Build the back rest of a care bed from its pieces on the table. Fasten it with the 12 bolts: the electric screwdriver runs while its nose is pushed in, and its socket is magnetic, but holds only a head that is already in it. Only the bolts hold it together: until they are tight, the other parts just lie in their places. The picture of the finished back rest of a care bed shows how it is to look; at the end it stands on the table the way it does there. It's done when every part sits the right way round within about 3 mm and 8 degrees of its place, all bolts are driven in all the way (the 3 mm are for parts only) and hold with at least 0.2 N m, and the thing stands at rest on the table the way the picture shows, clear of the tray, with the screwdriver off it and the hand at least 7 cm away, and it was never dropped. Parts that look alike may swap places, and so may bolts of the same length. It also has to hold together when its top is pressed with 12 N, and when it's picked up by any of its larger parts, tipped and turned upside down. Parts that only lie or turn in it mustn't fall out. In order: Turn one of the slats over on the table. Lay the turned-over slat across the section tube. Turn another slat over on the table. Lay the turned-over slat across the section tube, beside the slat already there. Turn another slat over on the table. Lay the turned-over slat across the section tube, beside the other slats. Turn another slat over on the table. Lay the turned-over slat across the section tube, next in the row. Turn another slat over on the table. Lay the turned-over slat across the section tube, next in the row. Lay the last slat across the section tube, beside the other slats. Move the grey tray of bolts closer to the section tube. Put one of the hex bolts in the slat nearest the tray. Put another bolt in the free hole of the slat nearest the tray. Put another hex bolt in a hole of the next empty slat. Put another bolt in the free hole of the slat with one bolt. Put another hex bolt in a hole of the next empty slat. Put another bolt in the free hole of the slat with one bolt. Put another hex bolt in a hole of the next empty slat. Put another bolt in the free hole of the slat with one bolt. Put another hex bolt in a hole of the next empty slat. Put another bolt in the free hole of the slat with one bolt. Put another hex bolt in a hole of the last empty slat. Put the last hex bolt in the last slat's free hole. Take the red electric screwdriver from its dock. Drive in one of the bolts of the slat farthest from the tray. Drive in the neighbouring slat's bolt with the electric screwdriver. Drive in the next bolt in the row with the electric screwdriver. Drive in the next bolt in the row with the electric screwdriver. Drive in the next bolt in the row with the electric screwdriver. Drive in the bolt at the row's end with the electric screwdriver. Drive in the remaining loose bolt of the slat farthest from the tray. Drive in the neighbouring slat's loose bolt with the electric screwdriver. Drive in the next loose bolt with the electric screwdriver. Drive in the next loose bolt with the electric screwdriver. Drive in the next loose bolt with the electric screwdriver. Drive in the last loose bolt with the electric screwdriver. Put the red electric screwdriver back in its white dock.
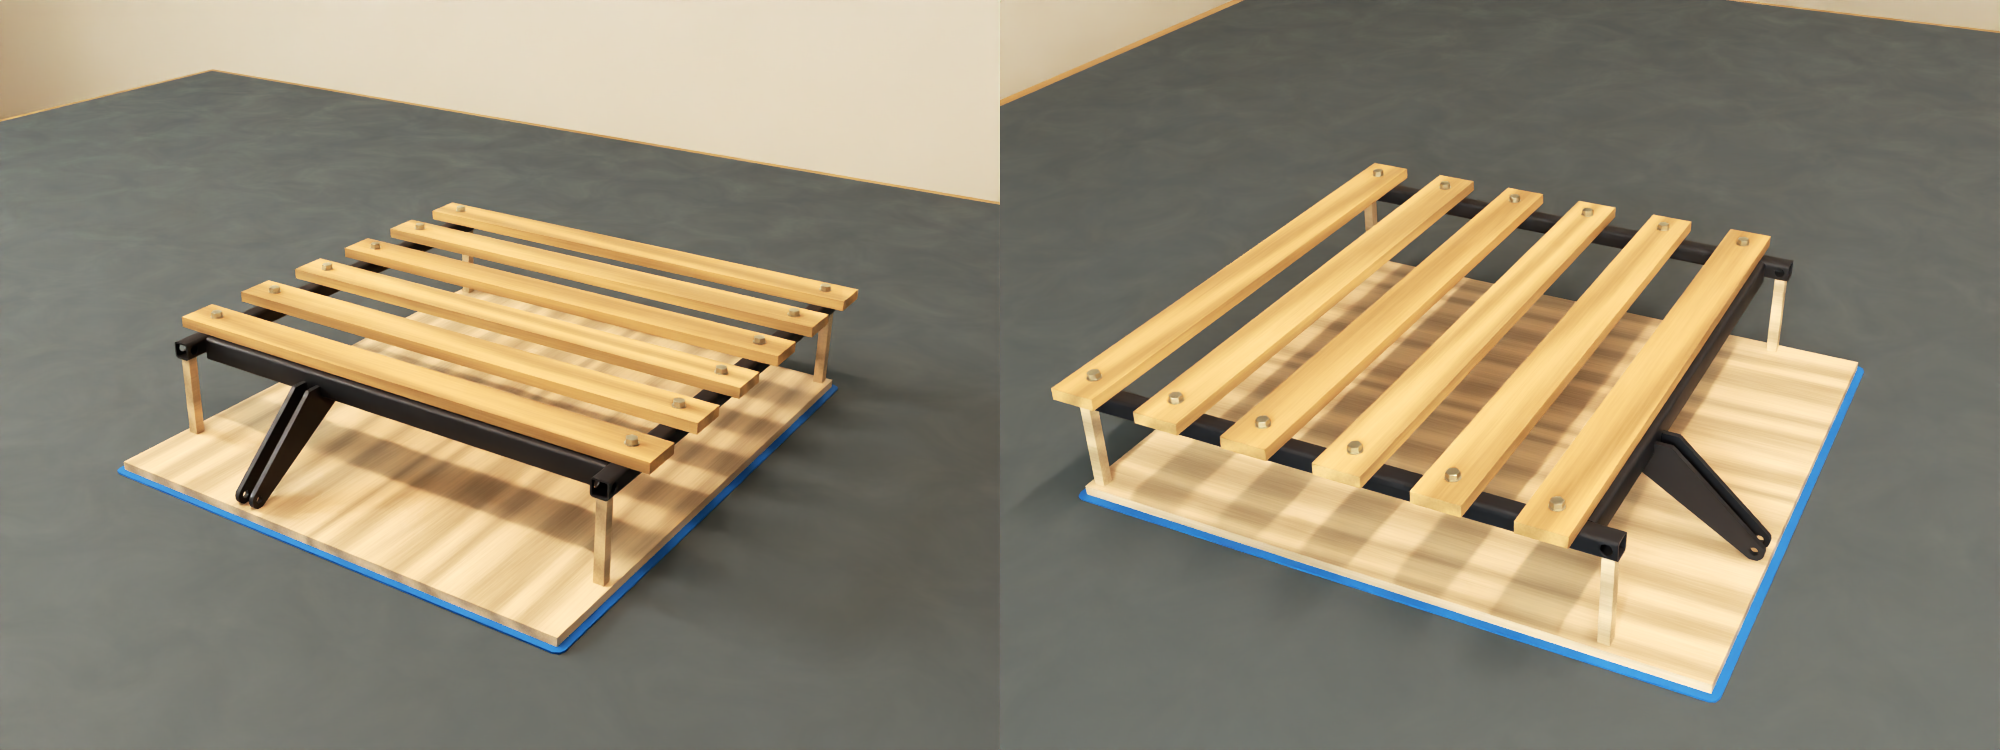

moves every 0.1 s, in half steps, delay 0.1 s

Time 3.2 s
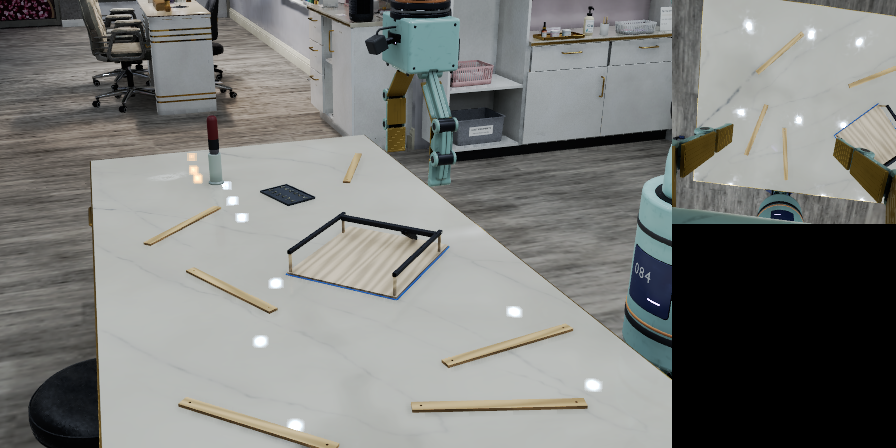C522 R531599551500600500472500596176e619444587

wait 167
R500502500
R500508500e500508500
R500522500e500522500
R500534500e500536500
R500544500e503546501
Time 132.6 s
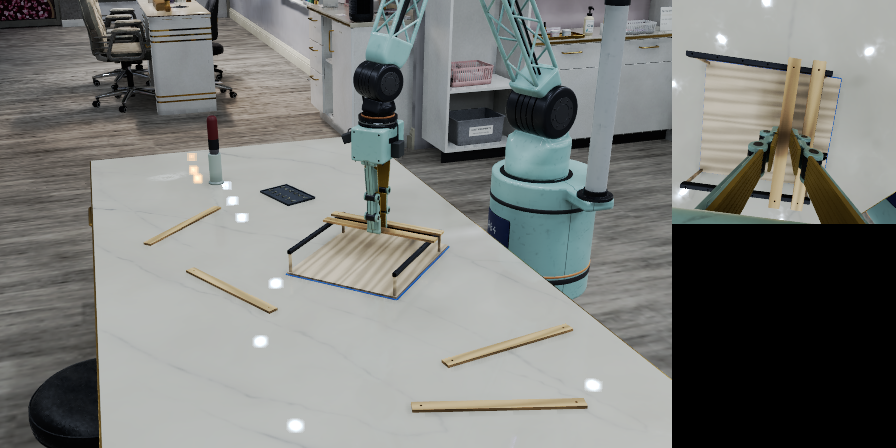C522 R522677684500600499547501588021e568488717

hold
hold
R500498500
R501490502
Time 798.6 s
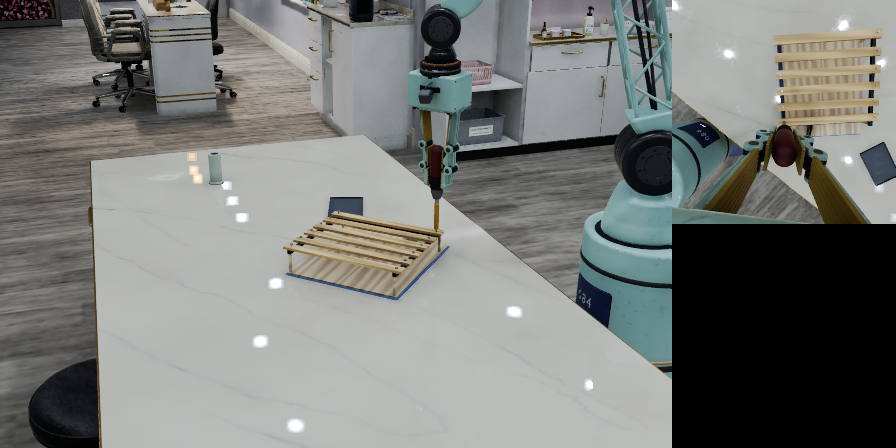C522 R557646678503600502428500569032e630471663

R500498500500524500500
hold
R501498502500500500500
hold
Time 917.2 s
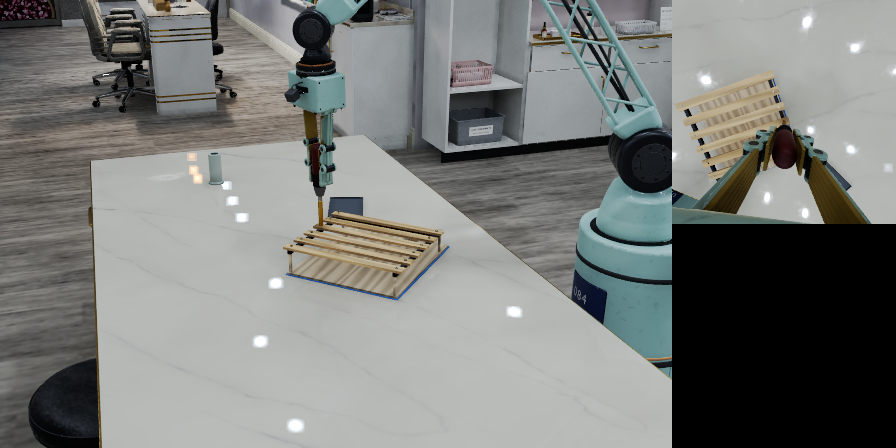C522 R489647689502600503442499582032e580492673

R502486504
R503476510
R510474522
R520486537
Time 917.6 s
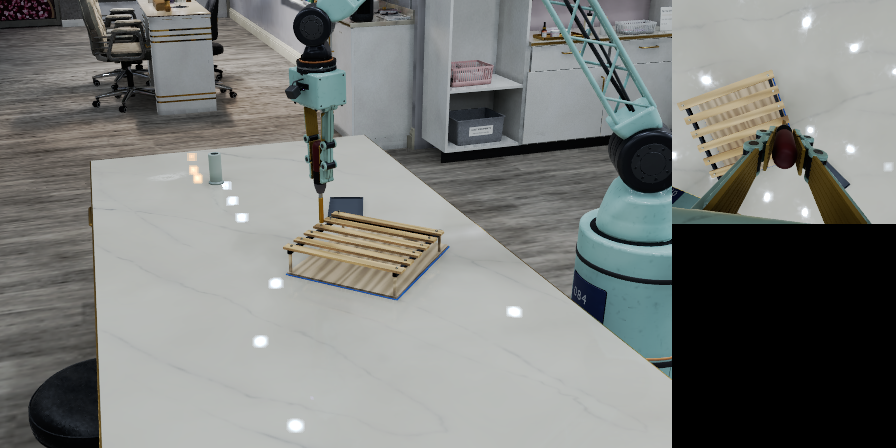C522 R489645690502600503442499582032e582491673

R526496543
R520502537
R513504525
R508504511
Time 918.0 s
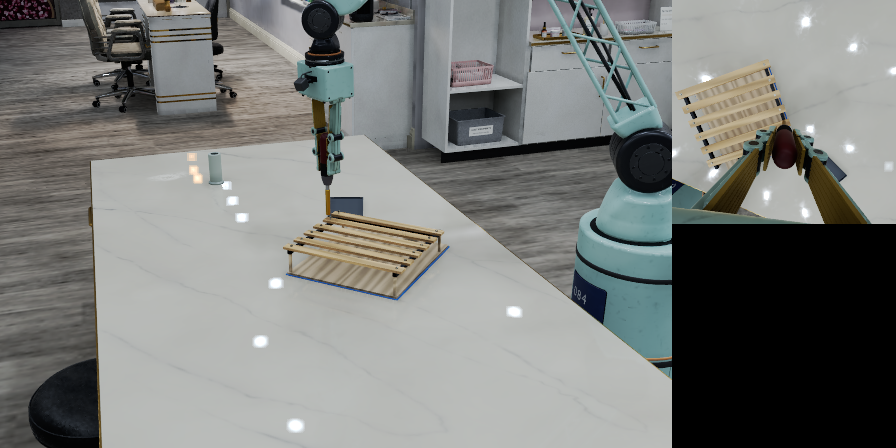C522 R493643698502600502442500582032e585489677

hold
hold
hold
hold
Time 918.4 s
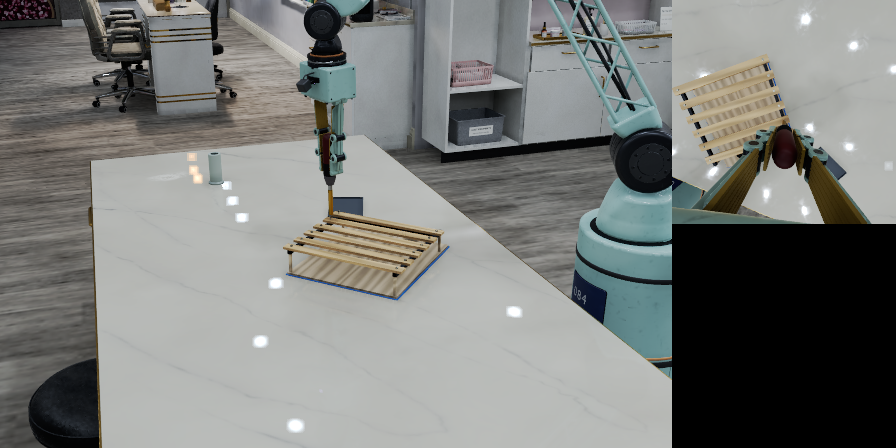C522 R495644699502600503442499582032e585489678

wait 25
R500500500
R498502501
R497504499
hold
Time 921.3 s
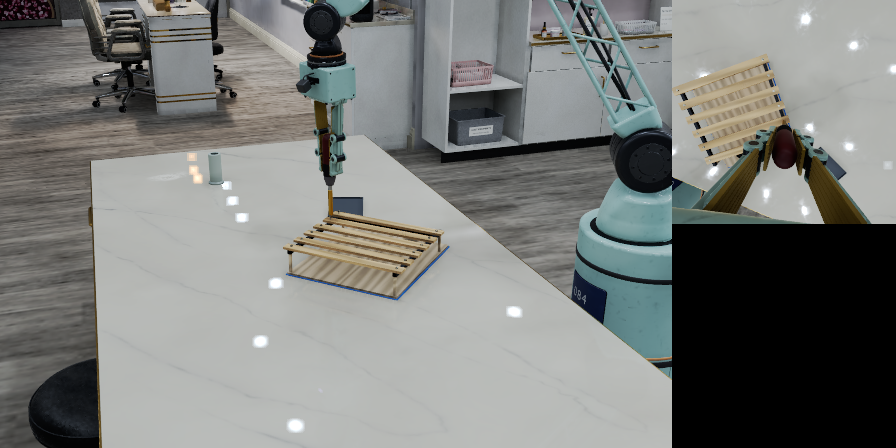C522 R494645699502600503442499582032e585489678

R502502499
R502502499
R499502498
R498502496
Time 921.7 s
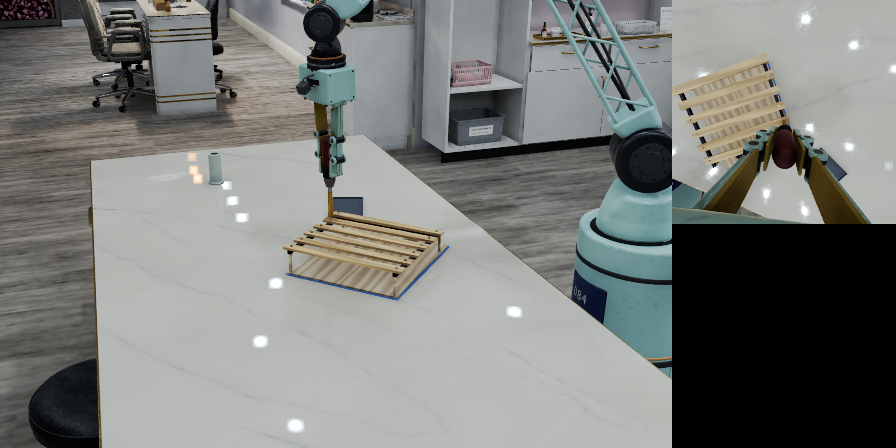C522 R494646699502600503442499582032e585489678

R498502496500488500500
R499502498498454501500
R499502498497428499500
R500502500497422499500
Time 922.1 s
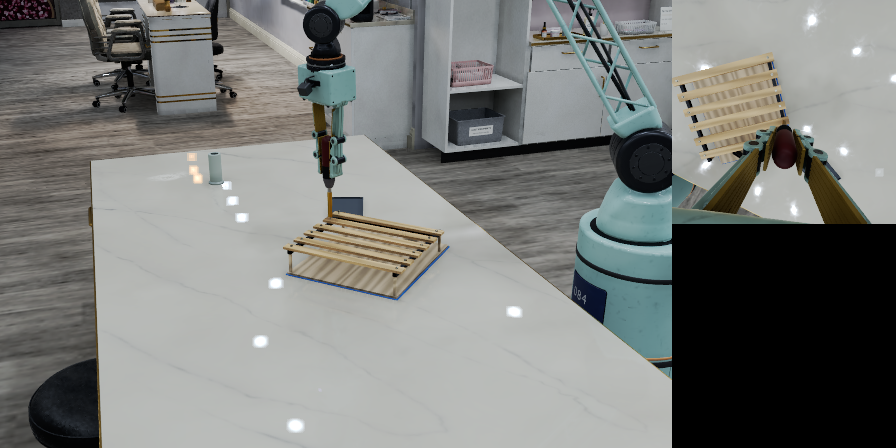C522 R494646699502600504430499571032e584489677

R500502500498424501500
R500502500498424501500
R500502500500432500500
R500502500500460500500
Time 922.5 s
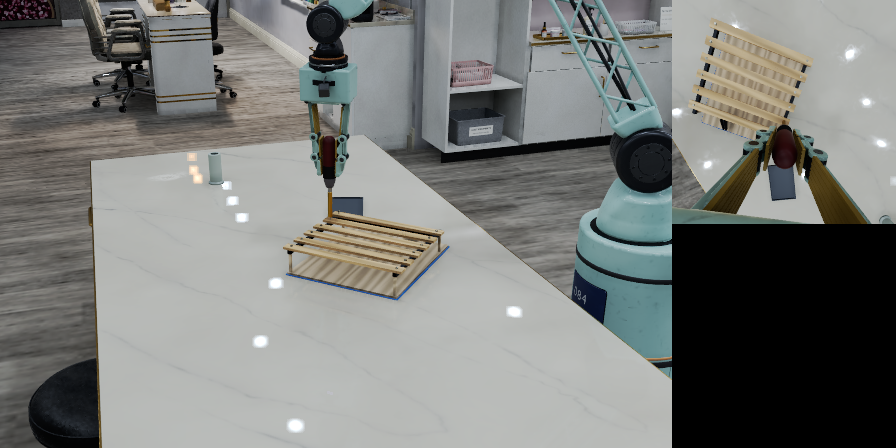C522 R494646699500600504402499519032e586489677

hold
hold
hold
hold
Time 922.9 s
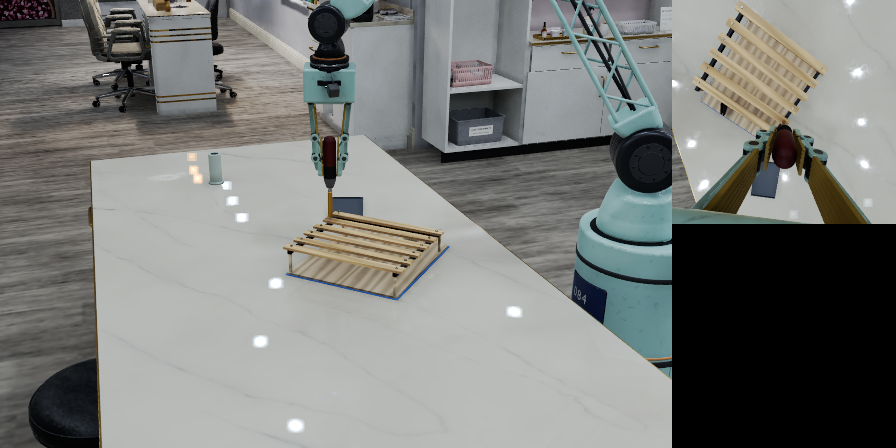C522 R494646699499600504400499502032e586488677

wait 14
R500500500
R500496500
R500496500499518498500
R500496500500544500500
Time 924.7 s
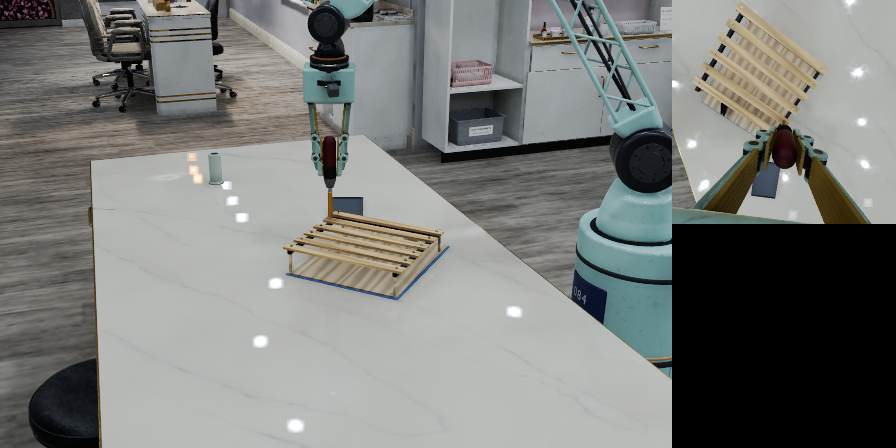C522 R494645699499600504400499502032e586488677

R500498500500558500500
R502498499500558500500
R500500500500540500500
R500500500500516500500
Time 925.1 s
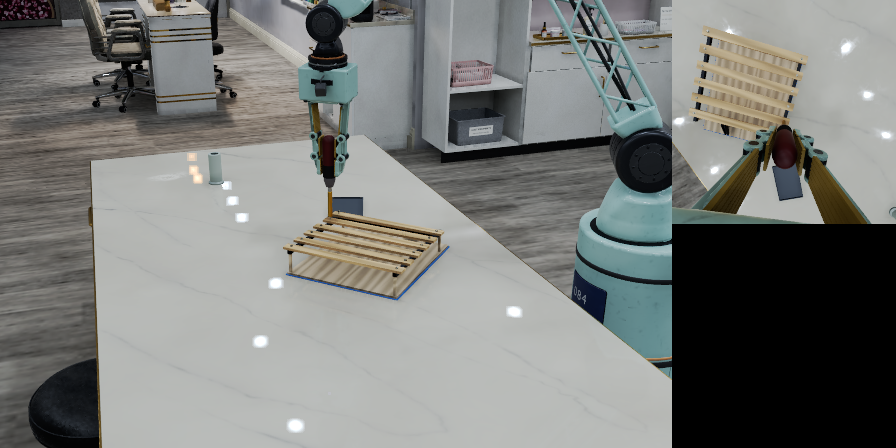C522 R494645699501600504408499540032e585489677

R500500500
R500502500500500500500
R500502500500518500500
R500504500500544500500
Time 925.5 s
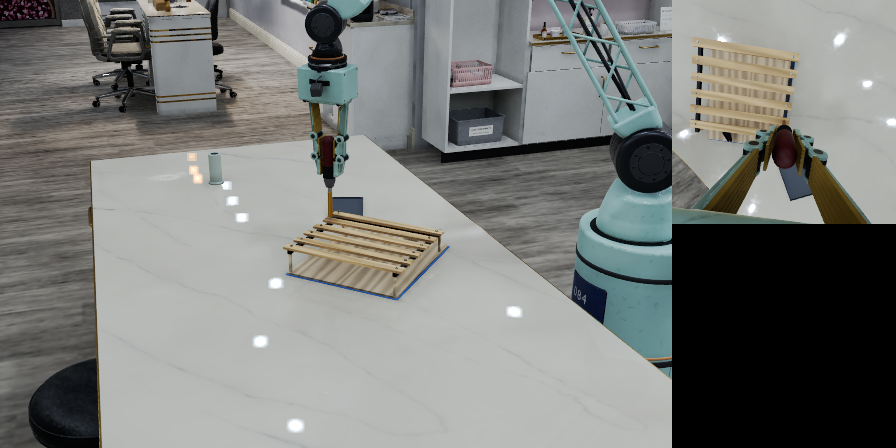C522 R494645699501600504412499547032e585489677

R500504500500558500500
R499504498500560500500
R499502498498542501500
R499502498498516501500
